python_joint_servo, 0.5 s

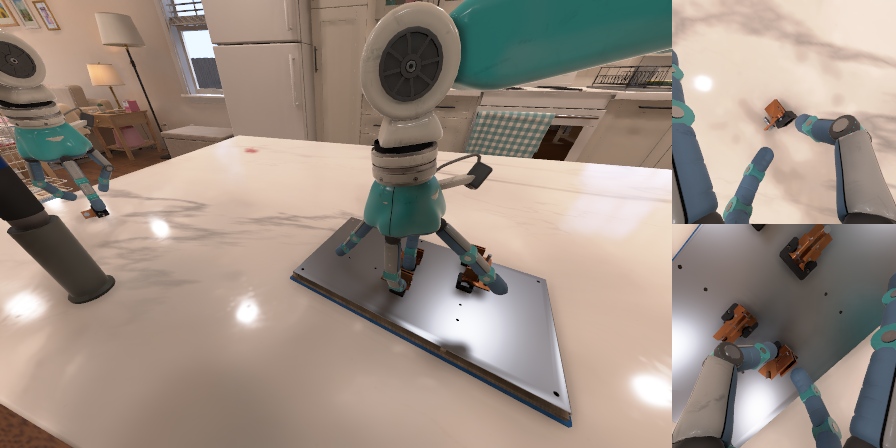R joints 82 26 -87 98 84 -86 -64, 374 -63 44, -6 -17 -98, -90 44 -2, 22, tips 0 -18 123, 96 0 109, 0 18 124, -93 0 111. L joints 62 72 -71 71 -96 71 -19, 528 533 61, 9 12 -99, 84 -55 0, 32, tips 0 22 124, 96 0 108, 0 -23 123, -96 0 109. Torso joints 402. Base. Camera 166 7 253, 83 7 -56, 8 -100 0
right.servo_j([1.431, 0.447, -1.510, 1.718, 1.459, -1.497, -1.116])
right.gripper.move(0.022)
right.move_thumb(0.000, -0.018, 0.123)
right.move_index(0.096, 0.000, 0.109)
right.move_middle(0.000, 0.018, 0.124)
right.move_ring(-0.093, 0.000, 0.111)
left.servo_j([1.081, 1.248, -1.242, 1.230, -1.669, 1.244, -0.340])
left.gripper.move(0.032)
left.move_thumb(0.000, 0.022, 0.124)
left.move_index(0.096, 0.000, 0.108)
left.move_middle(0.000, -0.023, 0.123)
left.move_ring(-0.096, 0.000, 0.109)
torso.move(0.402)
base.move(0.000, 0.000, 0.000)

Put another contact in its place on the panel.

right.servo_j([1.495, 0.478, -1.482, 1.759, 1.531, -1.525, -1.105])
right.move_index(0.097, 0.000, 0.109)
right.move_middle(0.000, 0.018, 0.123)
right.move_ring(-0.096, 0.000, 0.108)
left.servo_j([1.085, 1.243, -1.264, 1.223, -1.661, 1.228, -0.340])
left.move_thumb(0.000, 0.023, 0.124)
torso.move(0.407)
